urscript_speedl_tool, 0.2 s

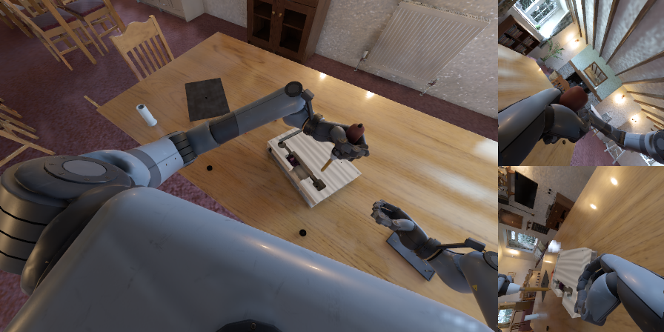R 383 526 127, -91 -2 40, 33 53 78, 0, tips 17 39 107, 24 50 109, 6 44 72, -13 41 64. L 252 346 192, 8 -2 -100, -100 1 -8, 0, tips 38 -58 105, 24 -37 70, 6 -36 70, -12 -32 65. Base. Head 21 62. Camera 647, 0 88 47, 100 0 0

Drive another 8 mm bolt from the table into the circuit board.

speedl(in_tool([0.000, 0.000, 0.000, 0.00, 0.00, 0.00]), a=5) # right
rq_move(255) # right
set_thumb([0.000, 0.000, 0.000]) # right
set_index([0.000, 0.000, 0.000]) # right
set_middle([0.000, 0.000, 0.000]) # right
set_ring([0.000, 0.000, 0.000]) # right
speedl(in_tool([-0.018, 0.137, -0.163, 0.00, 0.00, 0.00]), a=5) # left
rq_move(255) # left
set_thumb([0.000, 0.000, 0.000]) # left
set_index([0.000, 0.000, 0.000]) # left
set_middle([0.000, 0.000, 0.000]) # left
set_ring([0.000, 0.000, 0.000]) # left
set_base([0.000, 0.000, 0.00])
set_head([0.00, 0.00])
